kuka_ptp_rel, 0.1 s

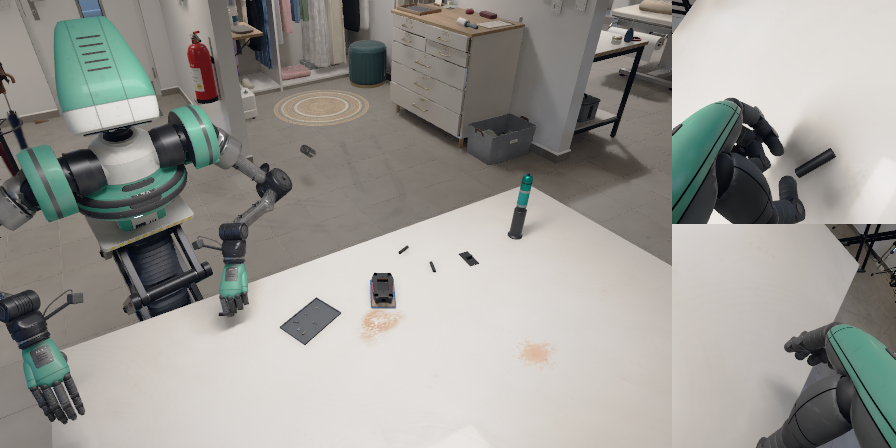R joints 10 70 -9 119 50 -62 34, 487 -341 862, 0 0 -100, 100 0 0, 96, tips 15 -12 123, 21 106 124, 4 106 125, -13 107 122, -28 104 102. L joints 23 44 -42 126 32 -66 17, 410 81 784, 0 1 -100, -79 62 0, 11, tips 17 -28 106, 17 -65 108, 6 -43 74, -9 -40 66, -21 -39 60. Torso joints 229. Base. Camera 1362 -241 1738, -66 48 -58, 61 79 -4

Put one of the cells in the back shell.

L: GRIP(11.5)
